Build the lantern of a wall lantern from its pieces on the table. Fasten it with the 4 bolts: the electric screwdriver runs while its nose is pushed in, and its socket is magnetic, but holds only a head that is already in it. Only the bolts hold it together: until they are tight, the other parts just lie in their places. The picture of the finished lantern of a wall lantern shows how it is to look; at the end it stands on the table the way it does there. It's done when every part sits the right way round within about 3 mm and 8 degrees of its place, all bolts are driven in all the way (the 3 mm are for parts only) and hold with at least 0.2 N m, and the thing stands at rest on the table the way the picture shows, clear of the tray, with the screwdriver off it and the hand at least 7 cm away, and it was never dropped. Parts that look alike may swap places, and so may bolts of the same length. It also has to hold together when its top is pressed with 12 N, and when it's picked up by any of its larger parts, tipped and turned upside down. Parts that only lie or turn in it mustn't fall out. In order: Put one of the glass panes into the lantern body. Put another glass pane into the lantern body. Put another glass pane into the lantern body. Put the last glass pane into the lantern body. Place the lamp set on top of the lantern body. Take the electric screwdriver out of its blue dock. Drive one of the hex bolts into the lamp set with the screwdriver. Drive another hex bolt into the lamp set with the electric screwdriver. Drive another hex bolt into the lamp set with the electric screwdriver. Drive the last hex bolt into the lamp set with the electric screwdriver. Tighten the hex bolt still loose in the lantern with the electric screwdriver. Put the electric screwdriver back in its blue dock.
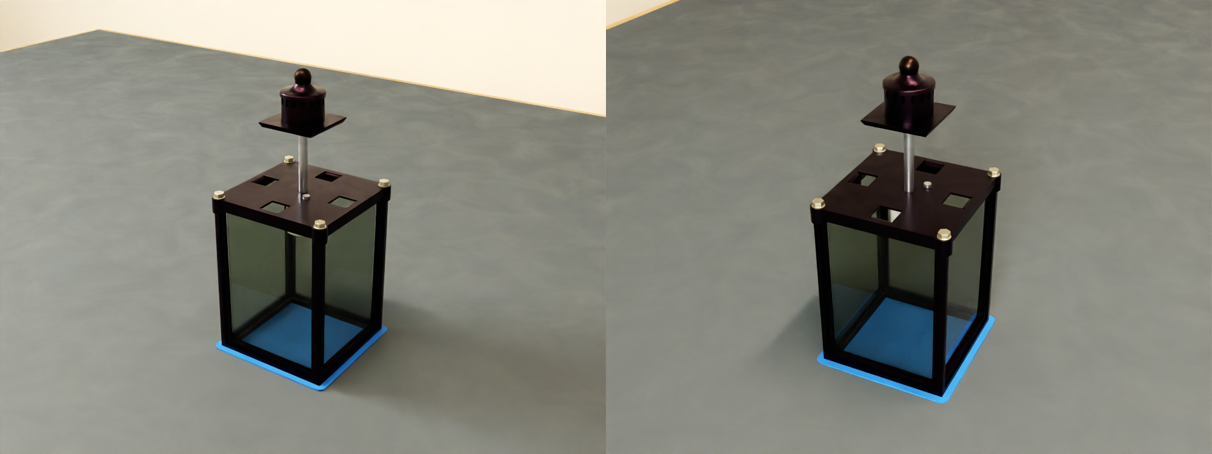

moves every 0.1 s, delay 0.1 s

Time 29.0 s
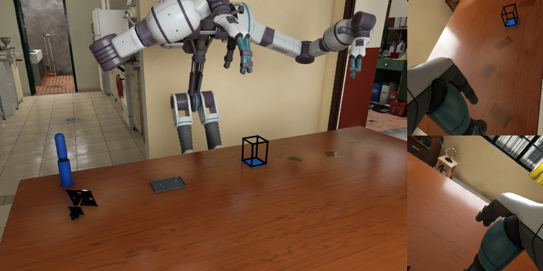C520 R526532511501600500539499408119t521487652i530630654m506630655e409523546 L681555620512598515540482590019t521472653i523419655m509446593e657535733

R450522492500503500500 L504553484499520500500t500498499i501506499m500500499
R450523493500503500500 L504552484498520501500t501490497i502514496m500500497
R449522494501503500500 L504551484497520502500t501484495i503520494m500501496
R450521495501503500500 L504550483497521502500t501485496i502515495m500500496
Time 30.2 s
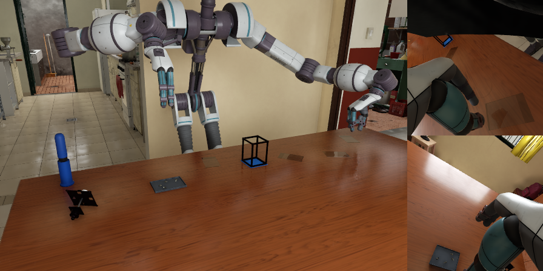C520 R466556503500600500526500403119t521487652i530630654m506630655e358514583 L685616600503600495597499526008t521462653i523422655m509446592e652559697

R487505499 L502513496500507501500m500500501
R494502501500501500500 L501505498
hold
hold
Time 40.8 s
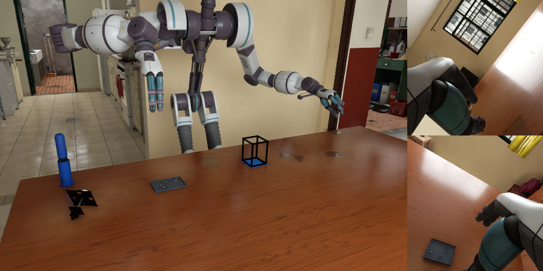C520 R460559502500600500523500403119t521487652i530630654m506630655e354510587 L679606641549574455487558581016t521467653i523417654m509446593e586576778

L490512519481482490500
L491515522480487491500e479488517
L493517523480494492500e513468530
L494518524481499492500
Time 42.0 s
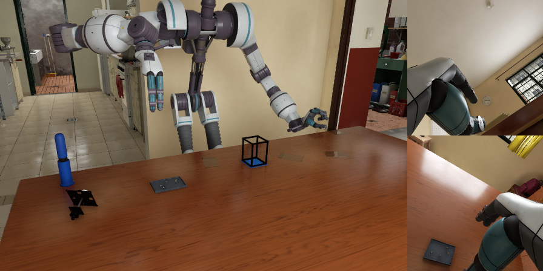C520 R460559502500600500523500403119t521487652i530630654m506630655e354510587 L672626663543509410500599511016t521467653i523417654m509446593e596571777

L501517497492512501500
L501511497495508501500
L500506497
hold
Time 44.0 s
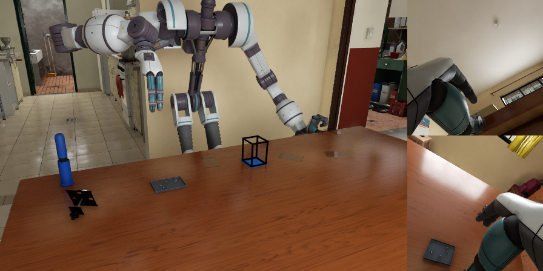C520 R460559502500600500523500403119t521487652i530630654m506630655e354510587 L672632658529500404500600500016t521467653i523417654m509446593e605580762

L504500490
L503501493
L501500496
hold
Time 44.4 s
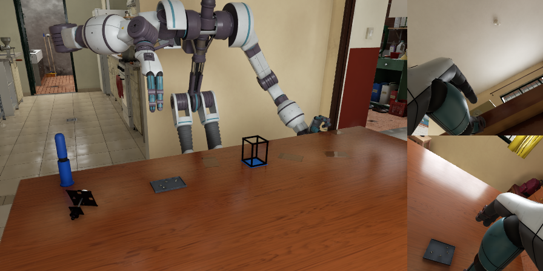C520 R460559502500600500523500403119t521487652i530630654m506630655e354510587 L674633655529500404500600500016t521467653i523417654m509446593e606581760

L500500500
hold
Lt500497500i500502500
Lt500495500i500504500
hold
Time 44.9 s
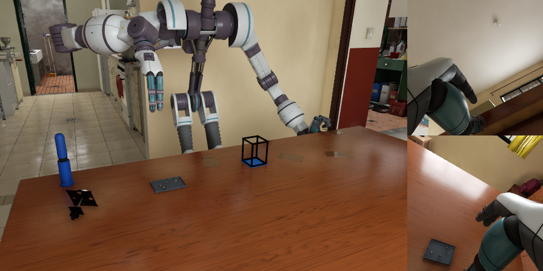C520 R460559502500600500523500403119t521487652i530630654m506630655e354510587 L674633655529500404500600500014t521466653i523418655m509446593e606581760

Lt500496500i500504500
Lt500497500i501504500
Lt500497500i501504500
Lt500497500i501504500
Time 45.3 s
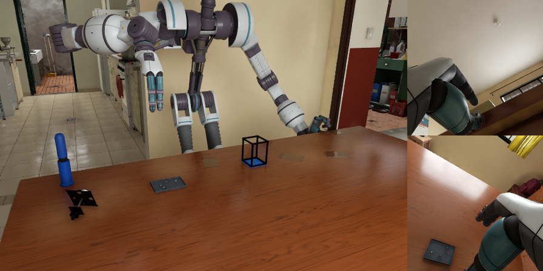C520 R460559502500600500523500403119t521487652i530630654m506630655e354510587 L674633655529500404500600500007t522461653i524423655m509446593e606581760

Lt500497500i500504500
Lt500497500i500504500
Lt500497500i500504500
Lt500496500i501504500
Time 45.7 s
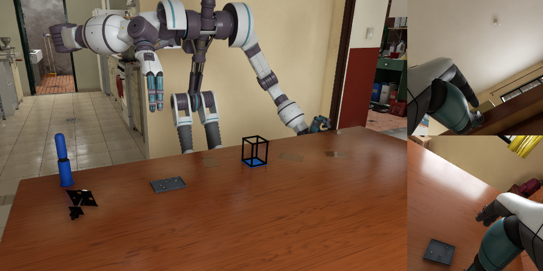C520 R460559502500600500523500403119t521487652i530630654m506630655e354510587 L674633655529500404500600500001t522458653i524427655m509446593e606581760

Li501504500
Lt499496500i500504500
Lt499496500i500504500
Li500504500
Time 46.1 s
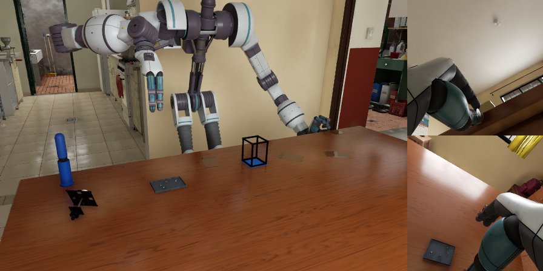C520 R460559502500600500523500403119t521487652i530630654m506630655e354510587 L674633655529500404500600500000t521454653i525432655m509446593e606581760

Lt500496500
Lt501497499i501504499m500500499
L500499500t501491497i501509497m500500496
L500498500t502487495i503514494
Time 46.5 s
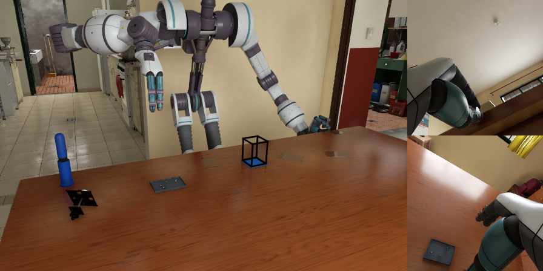C520 R460559502500600500523500403119t521487652i530630654m506630655e354510587 L674633655529500404500600500000t521452653i525434655m509446593e606581760

L500495500m500500496
L500492500t501486495i502514495m500500496
L500487500t501487496m500500496
L500482499m500500496
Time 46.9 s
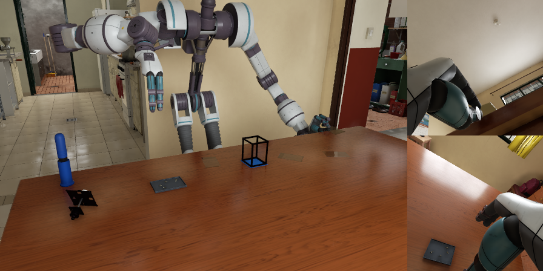C520 R460559502500600500523500403119t521487652i530630654m506630655e354510587 L674630655529500404500600500000t521450653i525435655m509446587e606580761

L500479499m500500496
L500480499m500500496
L500485500m500500496
L500491500
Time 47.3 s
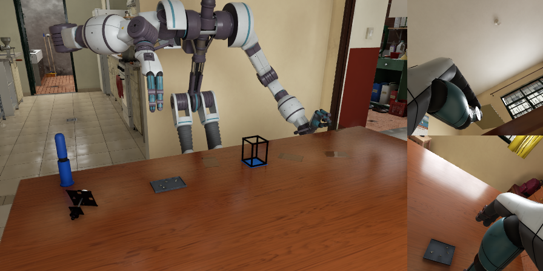C520 R460559502500600500523500403119t521487652i530630654m506630655e354510587 L674623654529501404500600501000t521451653i525435655m509446583e606575766

Lm500499497
hold
L500500500t503487496m500499499
hold
hold
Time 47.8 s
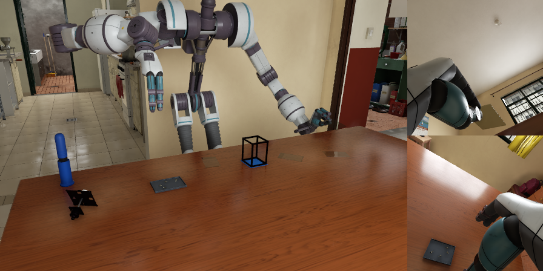C520 R460559502500600500523500403119t521487652i530630654m506630655e354510587 L674621654529500404500600500000t521451653i525435655m509445579e606574767

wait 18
Li502513495
hold
hold
hold
hold
hold
hold
Lt504487495
hold
hold
hold
hold
hold
hold
hold
hold
hold
hold
hold
L497493498504503500500
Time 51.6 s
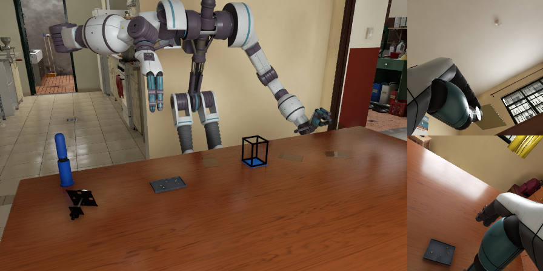C520 R460559502500600500523500403119t521487652i530630654m506630655e354510587 L674621654529500404500600500000t521451653i525435655m509445579e606574767

L493485494509507500500
L486477487514510500500e526454522
L480474482516511500500
L473472475516512500500
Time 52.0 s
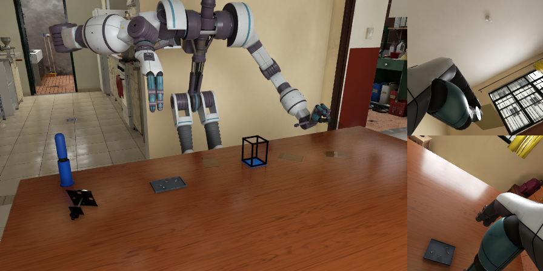C520 R460559502500600500523500403119t521487652i530630654m506630655e354510587 L670615651520514403500599514000t521451653i525435655m509445579e611565773

L467474471516512499500
L464475466515511499500t504487496
L463476465513510499500e525461500
L462477464512509498500
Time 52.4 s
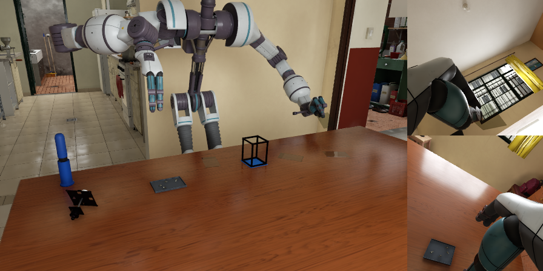C520 R460559502500600500523500403119t521487652i530630654m506630655e354510587 L656606639506534406504594535000t521451653i525435655m509445579e622545778

L461478463511508498500
L461481462510508498500
L461481462510508498500
L462480462510508498500e524483482
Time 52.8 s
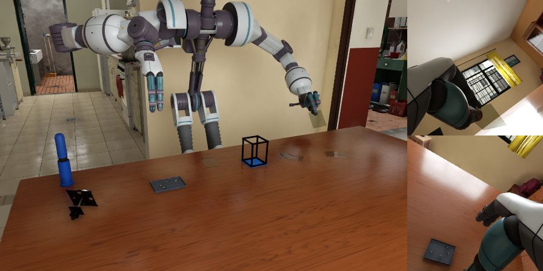C520 R460559502500600500523500403119t521487652i530630654m506630655e354510588 L641599624497548412511587547000t521451653i525435655m509445579e630535776

L463479462510508498500
L463480462510507497500
L463482462509507497500
L463484464509507497500
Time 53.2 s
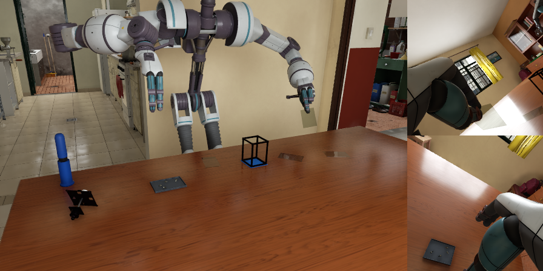C520 R460559502500600500523500403119t521487652i530630654m506630655e354510588 L625592609491560421519579558000t521451653i525435655m509445579e639531768

L465485465508507497500e524497467
L469487469508506497500
L474489473507505498500
L478489476506504498500
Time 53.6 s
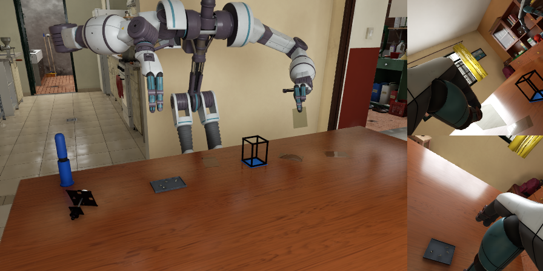C520 R460559502500600501523501403119t521487652i530630654m506630655e354510587 L612588596487569429527571565000t521451653i525435655m509445579e647531756

L480490478505504498500
L480490479505504498500
L481491480505504498500
L481492480505504498500
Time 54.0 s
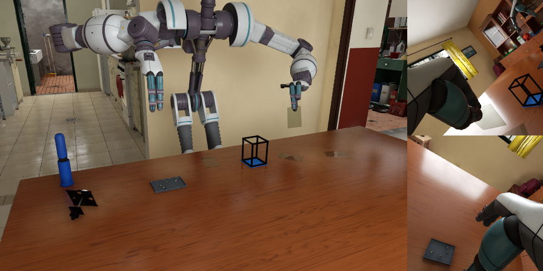C520 R460559502500600500523500403119t521487652i530630654m506630655e354510587 L604584587485575436532565569000t521451653i525435655m509445579e652532746

L481492481504504498500e508508473
L479491480505504498500
L477491478506504498500e500526471
L476488475506505498500e495535468
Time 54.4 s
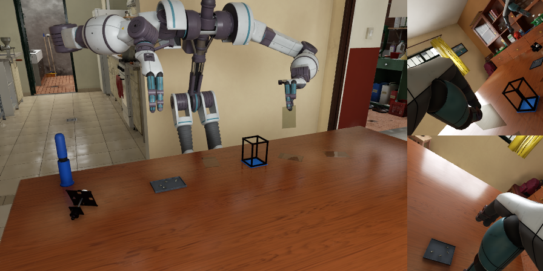C520 R460559502500600500523500403119t521487652i530630654m506630655e354510587 L596581580484580442538559571000t521451653i525435655m509445579e656536735

L473490474507505497500e489547463
L470489471509506496500e488548452
L467487469510507495500
L465485466511508495500
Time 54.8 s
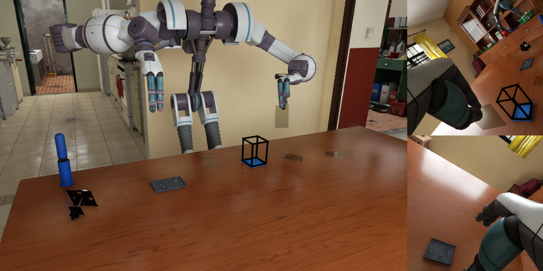C520 R460559502500600500523500403119t521487652i530630654m506630655e354510587 L585578569484587452546549574000t521451653i525435655m509445579e653553720

L464487466512509494500
L464489465513509493500
L465492464514510491500
L466495464516512489500
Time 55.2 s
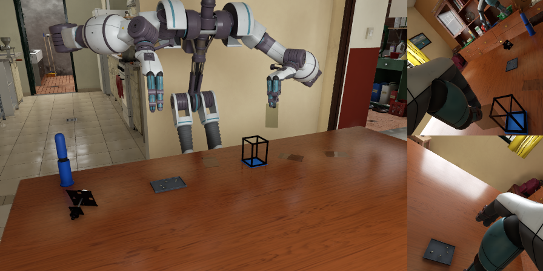C520 R460559502500600500523500403119t521487652i530630654m506630655e354510587 L571573556487594470558532575000t521451653i525435655m509445579e649562689

L467498465517513487500
L471500469517513487500
L477504476515511488500
L486504484512509490500
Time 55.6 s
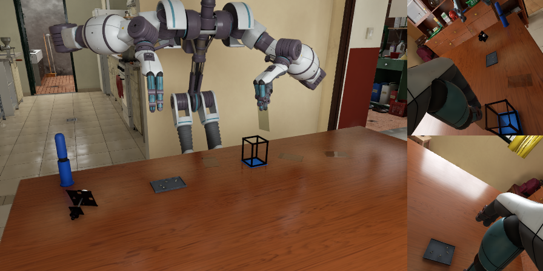C520 R460559502500600501523501403119t521487652i530630654m506630655e354510587 L559574543500600494574504567000t521451653i525435655m509445579e641560653

L492504491508506493500
L497502496504504496500
hold
hold
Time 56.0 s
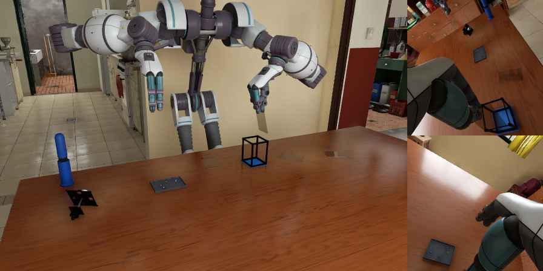C520 R460559502500600500523500403119t521487652i530630654m506630655e354510587 L556575540509600503579491560000t521451653i525435655m509445579e636555638

hold
hold
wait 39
L500501500501500500500
L499502499
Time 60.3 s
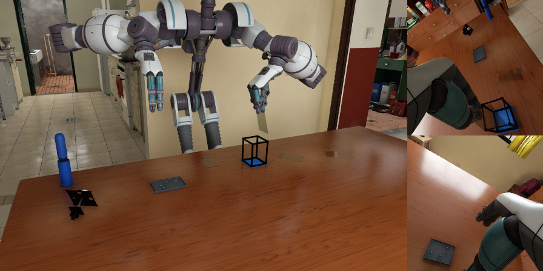C520 R460559502500600500523500403119t521487652i530630654m506630655e354510588 L556575540509600503579491560000t521451653i525435655m509445579e636555638

L498504497501499501500
L498505496
L499507496501500502500
L499508497
